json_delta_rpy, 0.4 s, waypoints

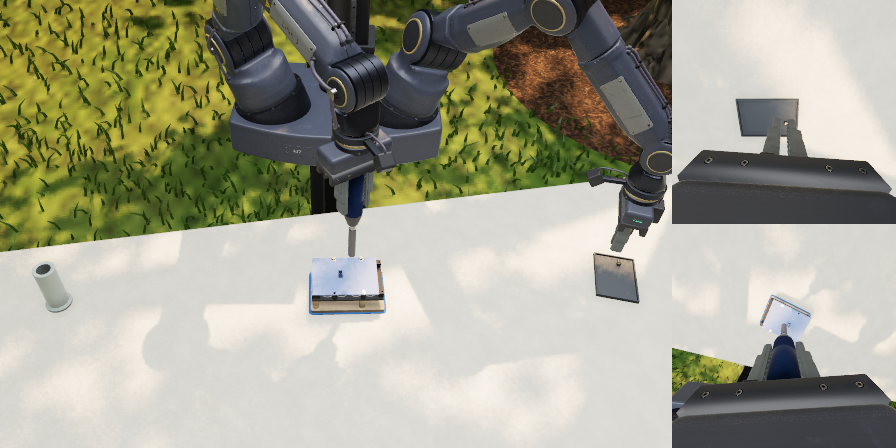R 474 49 241, -1 0 -100, 57 -82 0, 32. L 371 562 67, 0 -2 -100, -96 28 -1, 9. Base. Camera 1233 56 920, -72 -3 -69, -5 100 0

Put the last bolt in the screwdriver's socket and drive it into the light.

{"right": {"position": {"x": 0.0, "y": -0.2, "z": 0.8}, "grip": 0.00}, "left": {"position": {"x": -7.6, "y": 14.0, "z": -4.9}, "rotation": {"roll": 3.8, "pitch": 3.9, "yaw": 28.0}}, "base": {"forward": 0.0, "left": -0.1, "turn_left": 0.0}}
